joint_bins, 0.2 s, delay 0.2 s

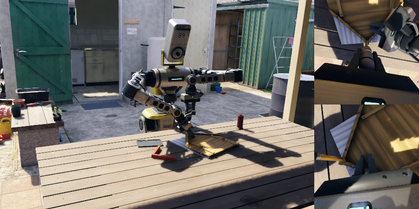R joints 90 35 -119 116 -97 29 -11, 348 -3 35, 0 58 -81, 100 0 0, 10. L joints 99 18 -93 124 -83 85 105, 281 11 161, 1 -1 -100, 0 -100 1, 32. Torso joints 353. Base. Camera 1786 -891 666, -88 40 -25, 41 91 3

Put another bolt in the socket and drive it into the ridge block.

128 128 128 128 128 128 128 25 128 127 128 128 128 128 129 51 128 128 128 128
